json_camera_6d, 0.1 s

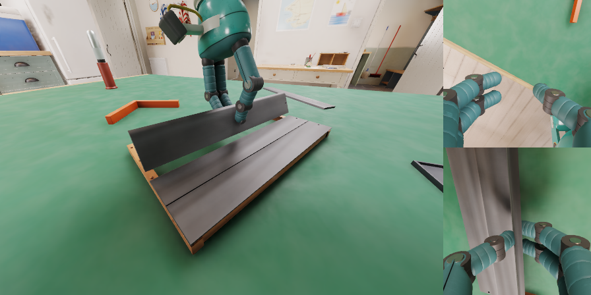R 23 -54 241, 21 93 30, -62 -11 78, 0, tips 0 -9 144, 12 8 145, -12 8 146. L -403 -217 116, 0 84 55, 100 -2 3, 34, tips 0 26 145, 12 -25 147, -12 -25 147. Base. Camera 139, 0 -84 -54
{"right": {"position": [0.023, -0.054, 0.241], "rotation": [-0.758, 0.346, -0.553, -0.619, -0.115, 0.777], "gripper": 0.000, "thumb": [0.000, -0.009, 0.144], "index": [0.012, 0.008, 0.145], "middle": [-0.012, 0.008, 0.146]}, "left": {"position": [-0.403, -0.217, 0.116], "rotation": [-0.035, -0.545, 0.837, 0.999, -0.018, 0.031], "gripper": 0.034, "thumb": [0.000, 0.026, 0.145], "index": [0.012, -0.025, 0.147], "middle": [-0.012, -0.025, 0.147]}, "base": [0.000, 0.000, 0.000]}

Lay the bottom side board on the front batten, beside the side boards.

{"right": {"position": [0.023, -0.052, 0.241], "rotation": [-0.757, 0.347, -0.553, -0.612, -0.083, 0.786], "gripper": 0.000, "thumb": [0.000, 0.002, 0.138], "index": [0.012, -0.002, 0.141], "middle": [-0.012, -0.001, 0.142]}, "left": {"position": [-0.403, -0.217, 0.116], "rotation": [-0.035, -0.545, 0.837, 0.999, -0.018, 0.030], "gripper": 0.034, "thumb": [0.000, 0.026, 0.145], "index": [0.012, -0.025, 0.146], "middle": [-0.012, -0.025, 0.147]}, "base": [0.000, 0.000, 0.000]}
